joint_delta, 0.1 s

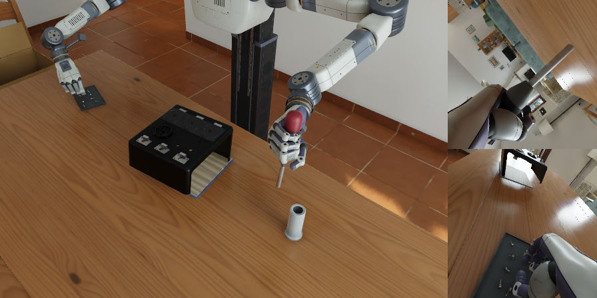R joints 38 54 -48 72 103 -70 -66, 516 -338 786, -16 7 -98, 36 93 0, 3, tips 17 34 107, 18 60 108, 6 43 74, -10 40 66, -21 39 60. L joints 68 96 -90 107 -18 -36 20, 533 639 1045, 49 87 -9, -85 50 15, 0, tips 34 -56 107, 20 -36 74, 5 -36 74, -9 -31 72, -21 -29 71. Torso joints 704. Base. Camera 1078 919 1611, -55 -50 -66, -67 74 0

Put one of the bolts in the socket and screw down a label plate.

R497500500501500502498501t500500500i500500500m500500500r500500500l500500499 L500502503502509502494500t500486493i500494478m500493476r499490474l499488474 B500500500
